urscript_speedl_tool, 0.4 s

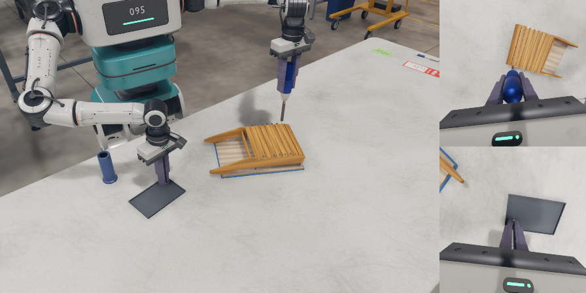R -181 794 804, -2 100 2, -68 0 -73, 5. L 218 591 1040, 0 100 -1, -84 0 -54, 37. Base. Camera 809, 0 63 77, 100 0 0

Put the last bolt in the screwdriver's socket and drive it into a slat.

speedl(in_tool([-0.002, 0.000, 0.000, 0.00, 0.01, 0.00]), a=5) # right
rq_move(255) # right
speedl(in_tool([0.003, 0.002, 0.000, 0.00, 0.00, 0.00]), a=5) # left
rq_move(201) # left
set_base([0.000, 0.000, 0.000])
